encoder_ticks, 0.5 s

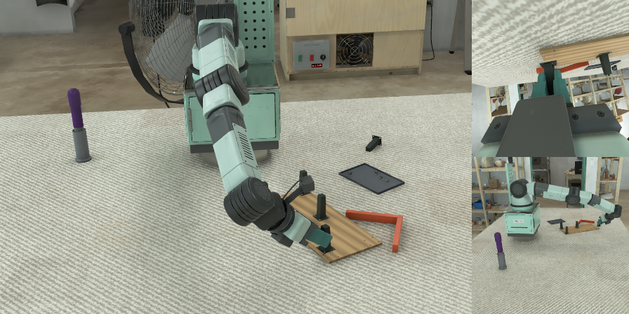R joints 2 94 28 26 16 86 59, 581 171 66, -38 68 -63, -88 -48 1, 15. Camera 1819 -7 840, -91 0 -42, 3 100 -4
2066,3116,2369,2343,2227,3026,2725,15

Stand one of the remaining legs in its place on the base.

2061,3126,2368,2331,2227,3026,2724,0
